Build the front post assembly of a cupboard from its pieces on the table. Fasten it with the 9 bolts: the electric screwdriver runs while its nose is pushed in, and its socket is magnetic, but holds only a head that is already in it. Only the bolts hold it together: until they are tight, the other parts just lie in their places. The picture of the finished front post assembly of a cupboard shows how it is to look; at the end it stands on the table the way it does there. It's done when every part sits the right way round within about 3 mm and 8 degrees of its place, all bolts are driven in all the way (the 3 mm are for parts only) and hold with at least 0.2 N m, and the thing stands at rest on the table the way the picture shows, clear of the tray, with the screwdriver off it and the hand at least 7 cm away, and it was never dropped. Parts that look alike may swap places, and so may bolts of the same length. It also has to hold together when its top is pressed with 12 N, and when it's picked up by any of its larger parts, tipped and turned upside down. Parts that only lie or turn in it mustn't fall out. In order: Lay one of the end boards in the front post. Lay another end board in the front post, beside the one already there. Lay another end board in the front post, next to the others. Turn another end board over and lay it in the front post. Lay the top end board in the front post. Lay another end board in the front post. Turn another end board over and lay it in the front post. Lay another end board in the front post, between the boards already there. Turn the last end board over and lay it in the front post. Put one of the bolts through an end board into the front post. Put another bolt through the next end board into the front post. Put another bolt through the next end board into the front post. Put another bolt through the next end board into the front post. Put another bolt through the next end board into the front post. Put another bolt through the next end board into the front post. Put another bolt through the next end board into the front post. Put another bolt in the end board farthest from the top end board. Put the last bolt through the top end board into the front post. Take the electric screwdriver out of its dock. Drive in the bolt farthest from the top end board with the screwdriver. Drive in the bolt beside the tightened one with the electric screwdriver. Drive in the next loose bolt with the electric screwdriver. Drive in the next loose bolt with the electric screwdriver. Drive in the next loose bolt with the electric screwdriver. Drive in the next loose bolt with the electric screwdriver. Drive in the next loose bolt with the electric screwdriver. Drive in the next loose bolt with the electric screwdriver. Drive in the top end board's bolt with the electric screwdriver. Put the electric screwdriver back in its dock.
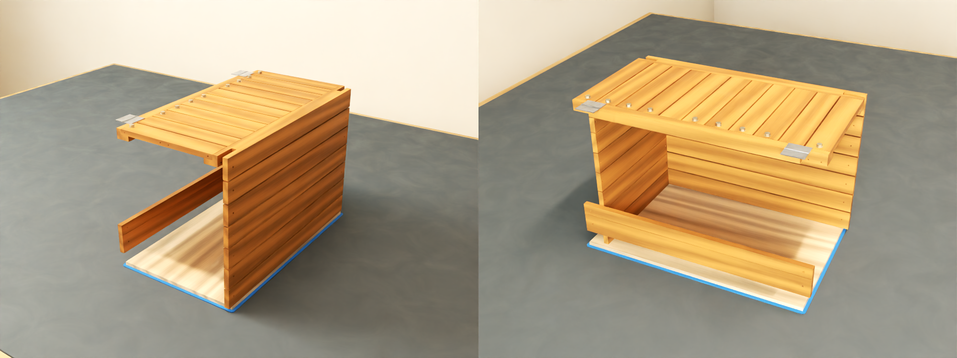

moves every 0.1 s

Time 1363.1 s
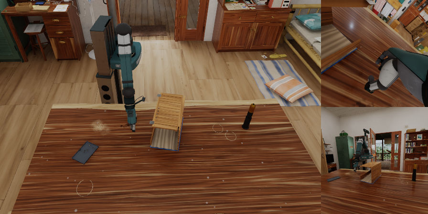C544 R460797516511598515497515401028t517517607i516577608m506544574e444671588

R507500503 B442499517
B443499516
B449499515
R499500499 B459499512
R497500498500501500500 B472500507
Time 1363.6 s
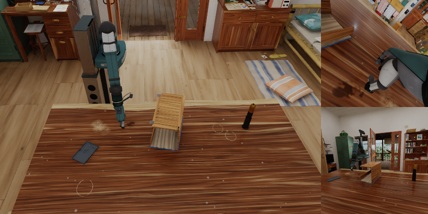C544 R442797521510598516504515401028t517517607i516577608m506544574e421671593

R494500497500502500500 B488500502
R490500495500502500500 B498500493
R486501494500503501500 B501500480
R476500492500505500500 B500500463
R468500491500506500500 B500500449
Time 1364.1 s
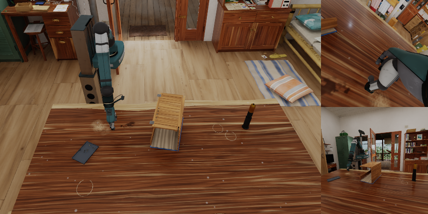C544 R424797517511598515493515401028t517517607i516577608m506544574e411671591

R468500492500506500500 B500500439
R472500495500506500500 B501500432
R477499498500504500500 B500500429
R485499500500502500500 B500500430
B500500435
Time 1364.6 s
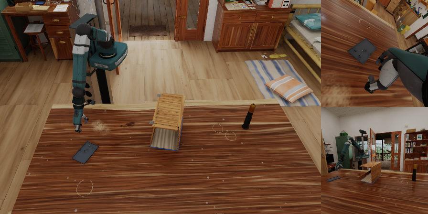C544 R375797513515598510461516409028t517517607i516577608m506544574e387672588

R504500500 B500500443
R513500499500498500500 B500500455
R521500497500495500500 B500500470
R528500496500494500500 B500500486
R532500495500494500500
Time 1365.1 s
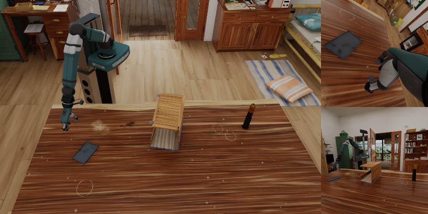C544 R361797515516598509453516413028t517517607i516577608m506544574e380671588

R529500496500494500500
R520500497500496500500
R511500499
hold
R502500500
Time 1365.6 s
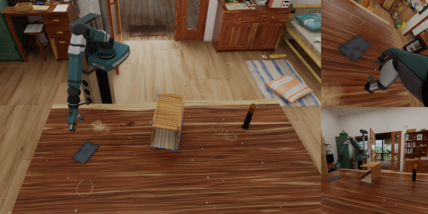C544 R370797514516598510458516411028t517517607i516577608m506544574e384671587

hold
hold
hold
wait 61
R500502497
R499506490
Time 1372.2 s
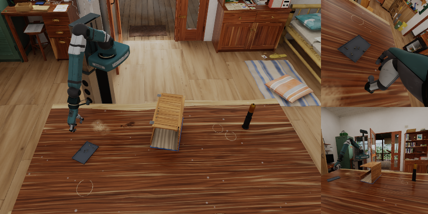C544 R371798513516598510458516411028t517517607i516577608m506544574e384671587

R498510481500499500500
R497513472
R496517465
R495520460
R495520459499499500500
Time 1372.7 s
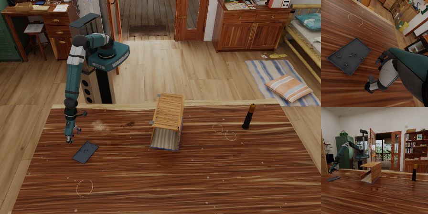C544 R368806495516598511459517410028t517517607i516577608m506544574e383685578

R496519462
R496517468
R497515475
R498513484
R499512492
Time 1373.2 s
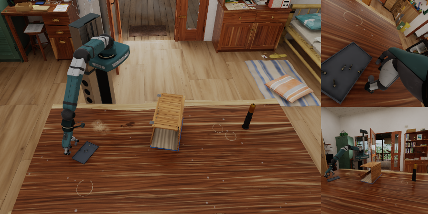C544 R366815482516598510460516410028t517517607i516577608m506544574e382703572

R500511497
R500512499
R501509498500499500500
R506506497500498500500
R510502494
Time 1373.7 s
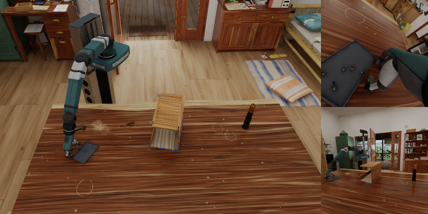C544 R368819480516598510461516409028t517517607i516577608m506544574e383709570

R512500491499498500500
R515501488500497500500
R521501485500496500500t499499500i500501500
R526501483500495500500
R530501484500494500500
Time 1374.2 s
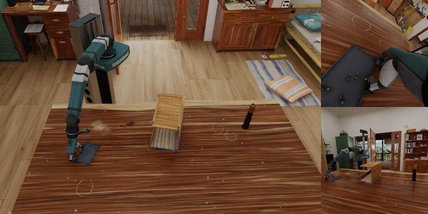C544 R376819473515598510466515407029t516517607i516577607m506544574e386714569

R533502486501494500500
R535502488501494500500i500500501
R535503492500494500500
R535503496500494500500
R534502499500495500500i500497500
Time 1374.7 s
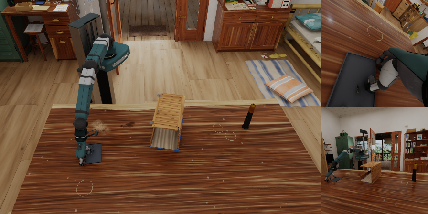C544 R391819468514598512474515405031t516517607i515581608m506544574e394721567

R534501501501495500500i501495500
R534500504501494500500
R534500507500494500500i501494499
R532500509500495500500i501493499
R531499511500495500500i501493498
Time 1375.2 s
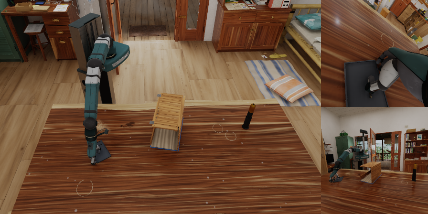C544 R407819470513598513482515403030t516517607i516580609m506544574e401718567

R528500512500495500500i501493498
R524500513501496500500i501493498
R521501513501497500500
R519501513500497500500i501493498
R517499512500497500500t500502500i500497500
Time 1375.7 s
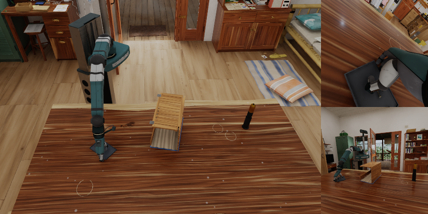C544 R417819475513598513488515402029t516517607i516578608m506544574e406711568

R513497510t501508499i501492498m500500498
R508493507501498500500t501514497i502487496m500500497
R503490503t502519495i504480492m500500497
R500489500t502519494i503482493m500500497
R499494500500500500500t502514495i502488496m500500497
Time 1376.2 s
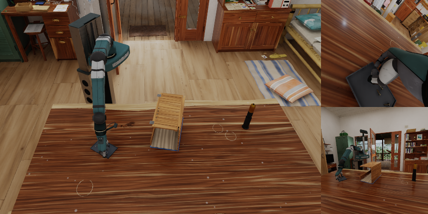C544 R419815477512598514490516402000t518539601i520557600m506544570e408706569

R500498500t500488504i498510506m500499503
Rt499483506i498513506
Ri498512506
Rm500501502
hold
hold
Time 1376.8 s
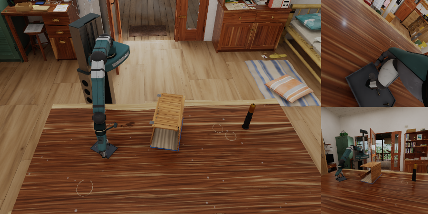C544 R419815477512598514490516402017t517524606i517569608m506544574e408706569

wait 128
Rt500502500i500498500
R496500503497501500500t500503499i500496498m500500499
R491499506494501500500t500508498i501492497m500500497
R485496510491502500500t501513495i502488494
R481495513489502500500t502517493i503486493m500500497
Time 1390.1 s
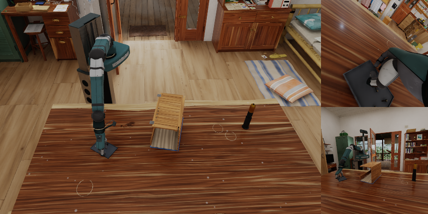C544 R416814479512599506488508401005t517532604i518561605m506544572e406701570

R480495515488502500500t502514495i502488495m500500497
R481496515488502500500t501510497i501491498m500500497
R485497513490502500500t501507498i501493499m500500497
R489498510493502500500t502511494i502489496m500500497
R493500506496501500500t502512493i502489495m500500497
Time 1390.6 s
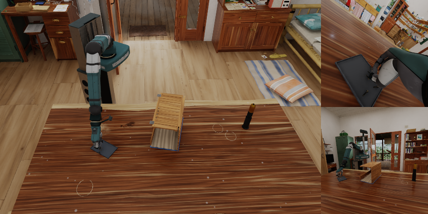C544 R407812486512598486484488402000t518542603i520553604m507544567e402692573

Rt499494503i499505504m500500506
hold
hold
hold
Rm500500502
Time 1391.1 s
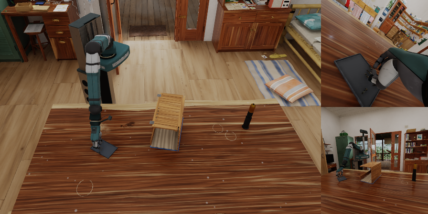C544 R407812486512598485484487402000t517536606i519558608m507543574e402692573

hold
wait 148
R496499502501498502500
R492499503502496505500
R487500505503494507500
R484500506504493509500
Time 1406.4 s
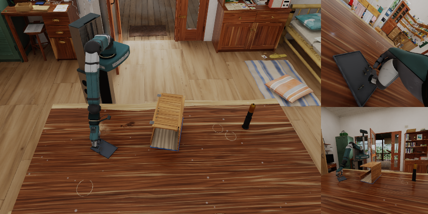C544 R403812488506599488490489401000t517536606i519558608m507543575e400691573

R483500508504493509500
R485500508504493508500
R488500507503494506500
R490500506503496505500
hold
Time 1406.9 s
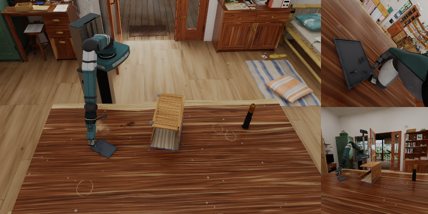C544 R396812492494600495502495400000t517536606i519558608m507543575e397689574

hold
R500500500
hold
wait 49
R503503501500499500500
R508508502500498500500
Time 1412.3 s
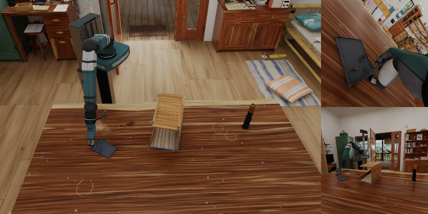C544 R396813492493600496504496400000t517536606i519558608m507543575e397689574

R510510502500498500500
R508509501
R505508501500499500500
R503509501
R501509500
